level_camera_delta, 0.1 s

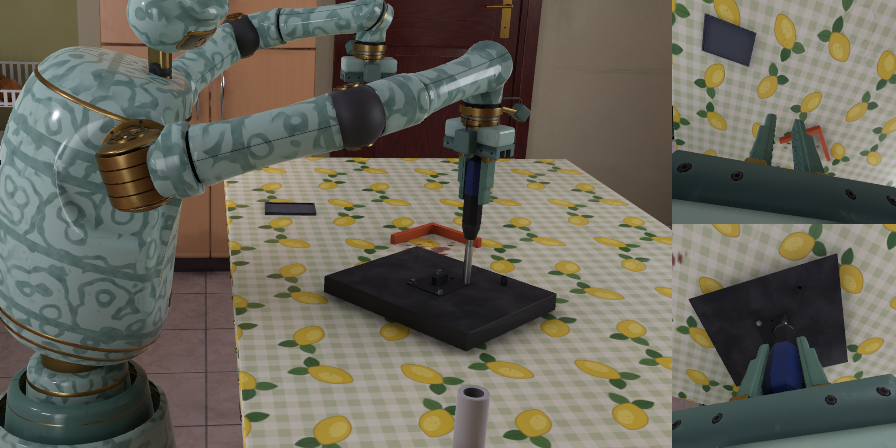R 248 421 1486, 1 100 0, 68 -1 -73, 31. L 80 386 1948, 0 100 0, 98 0 18, 20. Base. Camera 617, 1 31 95, 100 -4 0

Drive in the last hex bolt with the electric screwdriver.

R499501500500500501491 L500500500500500500500 B500500500
